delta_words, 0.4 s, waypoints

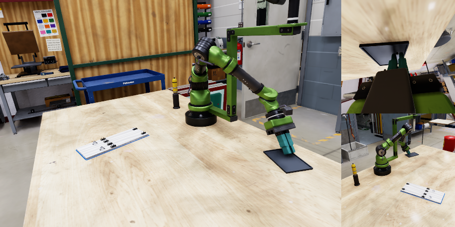R 402 451 768, 18 82 -54, 95 0 32, 8. Camera 473, -3 33 94, 100 8 0

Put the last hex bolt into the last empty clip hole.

R up 2 close 3
